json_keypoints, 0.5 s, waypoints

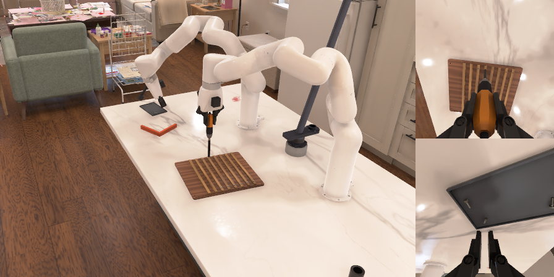R 406 -674 814, -37 8 -93, -17 -98 -2, 11. L 411 -101 971, 1 -2 -100, -100 0 -1, 27. Camera 1141 1253 1740, -41 -77 -49, -89 46 2
{"right": {"points": [450.1, -683.8, 925.4, 408.7, -658.5, 814.5, 403.4, -689.1, 813.9]}, "left": {"points": [410.6, -98.8, 1091.1, 388.0, -101.2, 971.0, 434.6, -101.3, 971.3]}}

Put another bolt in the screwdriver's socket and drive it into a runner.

{"right": {"points": [449.6, -685.1, 917.4, 409.1, -659.2, 806.5, 403.1, -688.4, 805.9]}, "left": {"points": [408.7, -98.1, 1087.1, 399.0, -100.2, 967.1, 420.1, -100.4, 967.2]}}
